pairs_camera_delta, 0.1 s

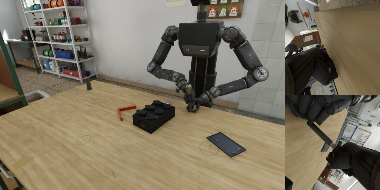R 262 49 981, -36 75 -55, 92 21 -32, 0, tips 30 53 86, 17 30 59, 5 26 63, -7 23 59, -18 23 58. L 311 112 1090, -46 79 -40, 82 21 -54, 0, tips 15 -34 90, 17 -44 91, 5 -38 53, -8 -36 47, -18 -35 43. Base. Camera 577, -5 -91 -42

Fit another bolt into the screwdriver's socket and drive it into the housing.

R: position x=+1 y=+0 z=+1 rotation rx=+0.1 ry=+0.1 rz=+0.0 thumb thumb_x=-1 thumb_y=+2 thumb_z=-1 index index_x=-1 index_y=+8 index_z=-12 middle middle_x=+1 middle_y=+12 middle_z=-17 ring ring_x=-2 ring_y=+15 ring_z=-13 little little_x=-1 little_y=+11 little_z=-22 | L: position x=+0 y=+0 z=+0 thumb thumb_x=+1 thumb_y=-5 thumb_z=-3 index index_x=+0 index_y=+5 index_z=-2 middle middle_x=+0 middle_y=+0 middle_z=+0 ring ring_x=+0 ring_y=+1 ring_z=+1 little little_x=+0 little_y=+0 little_z=+1 | base forward=+0 left=+0 turn_left=+0.0
